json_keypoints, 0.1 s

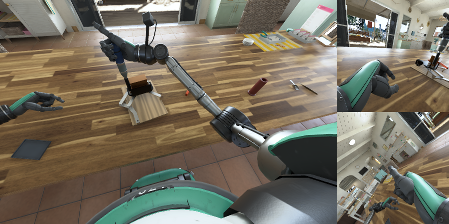R 553 121 294, -27 96 -5, 96 27 2, 0, tips 66 95 80, 22 35 64, 5 36 70, -11 31 66, -29 45 75. L 556 380 73, 1 -80 -59, -94 19 -27, 7, tips 14 -31 124, 15 -63 125, 7 -44 74, -10 -40 66, -21 -39 59. Base. Head -14 49. Camera 134 -19 505, 52 -16 -84, -24 -97 3
{"right": {"points": [585.2, 5.9, 300.1, 543.2, 118.6, 293.8, 562.4, 124.0, 294.2], "thumb": [65.7, 95.1, 80.0], "index": [22.4, 34.9, 64.4], "middle": [5.2, 35.7, 70.0], "ring": [-11.2, 31.0, 66.2], "little": [-28.6, 45.1, 75.3]}, "left": {"points": [554.3, 476.0, 144.7, 543.0, 382.0, 69.7, 568.5, 377.0, 77.1], "thumb": [14.5, -31.2, 124.2], "index": [15.4, -62.9, 125.1], "middle": [6.7, -43.5, 73.8], "ring": [-9.8, -40.3, 65.9], "little": [-21.2, -38.8, 59.3]}, "base": [0.0, 0.0, 0.000], "head": [-0.245, 0.854]}

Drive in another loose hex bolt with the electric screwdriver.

{"right": {"points": [586.2, 4.8, 293.4, 544.1, 117.5, 287.7, 563.4, 122.9, 288.0], "thumb": [64.1, 95.9, 80.1], "index": [22.3, 37.6, 60.2], "middle": [5.2, 38.9, 64.1], "ring": [-11.0, 34.0, 62.3], "little": [-28.7, 44.9, 73.8]}, "left": {"points": [555.2, 475.9, 144.6, 543.5, 382.1, 69.5, 569.2, 376.9, 76.8], "thumb": [14.6, -31.0, 124.3], "index": [15.4, -62.7, 125.0], "middle": [6.7, -43.6, 73.7], "little": [-20.7, -39.0, 58.6]}, "base": [0.0, 0.0, -0.001], "head": [-0.244, 0.854]}
